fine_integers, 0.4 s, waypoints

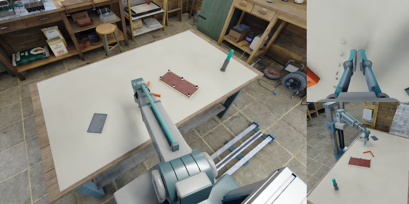R 566 -129 38, -9 -1 -100, -32 95 2, 6. Base. Camera 18 130 902, 51 -33 -79, -54 -84 0
56606,-12949,3843,4986,-30055,-51,593,0,0,0

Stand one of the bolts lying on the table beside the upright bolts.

56468,-12979,2542,5120,-29739,8,0,1,12,0
